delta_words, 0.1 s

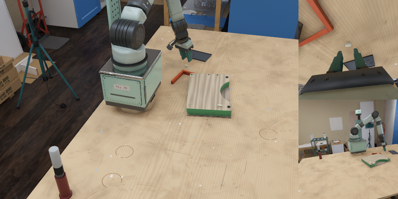R 170 934 1683, 21 97 15, -68 4 73, 35. Camera 1749, -3 58 81, 100 5 0

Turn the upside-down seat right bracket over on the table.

R left 4 down 6 near 2 tipaway 5 cw 3 tipright 5 close 4
